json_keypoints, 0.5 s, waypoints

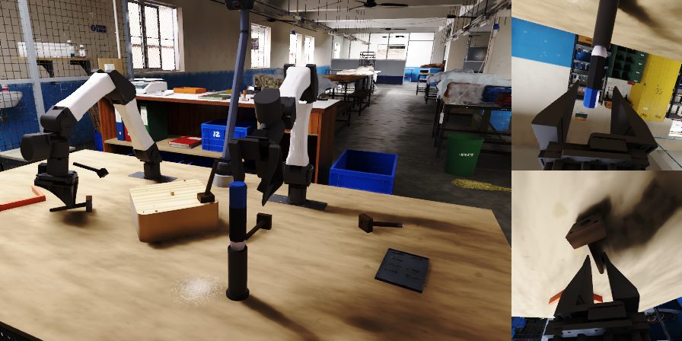R 428 -309 789, 9 -15 -98, 84 54 0, 24. L 518 331 946, 90 6 -43, -7 100 0, 58. Camera 1135 604 1220, -88 -37 -30, -39 92 2
{"right": {"points": [417.1, -290.5, 907.1, 409.9, -320.5, 789.0, 446.8, -296.6, 788.9]}, "left": {"points": [410.0, 323.7, 998.4, 515.2, 369.9, 946.1, 520.5, 291.6, 946.5]}}

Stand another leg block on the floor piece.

{"right": {"points": [415.5, -290.7, 894.7, 408.4, -320.7, 776.6, 445.3, -296.8, 776.5]}, "left": {"points": [410.0, 323.7, 998.4, 515.3, 369.9, 946.1, 520.6, 291.6, 946.5]}}
